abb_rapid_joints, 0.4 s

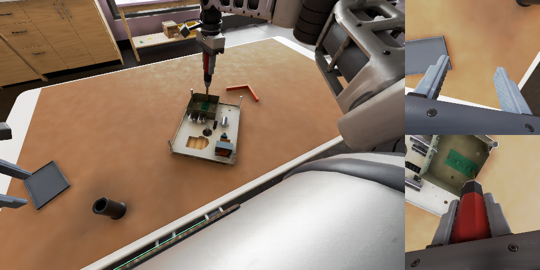R joints 99 33 -104 56 -78 86 -74, 582 -279 958, 0 2 -100, 100 9 0, 31. L joints 78 74 -78 122 -92 92 -37, 358 300 932, 0 -1 -100, -100 -9 0, 60. Torso joints 391. Base. Head -25 54. Camera 106 -31 1254, 53 -25 -81, -42 -91 0
T_ROB_R: MoveAbsJ [98.9,33.3,-104.1,55.9,-77.7,86.3,-73.8], vmax, fine, tool0;
T_ROB_R: g_MoveTo 30.9;
T_ROB_L: MoveAbsJ [78.3,73.7,-77.6,122.3,-91.9,92.4,-36.9], vmax, fine, tool0;
T_ROB_L: g_MoveTo 60.0;
Set_torso [390.6];
Set_base [0.0,0.0,0.0];
Set_head [-25.1,54.1];

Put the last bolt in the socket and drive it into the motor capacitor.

T_ROB_R: MoveAbsJ [98.8,33.3,-104.1,55.9,-77.8,86.2,-73.8], vmax, fine, tool0;
T_ROB_R: g_MoveTo 0.3;
T_ROB_L: MoveAbsJ [78.2,73.7,-77.6,122.3,-91.9,92.4,-36.9], vmax, fine, tool0;
Set_base [0.1,0.0,0.0];
Set_head [-24.9,54.1];
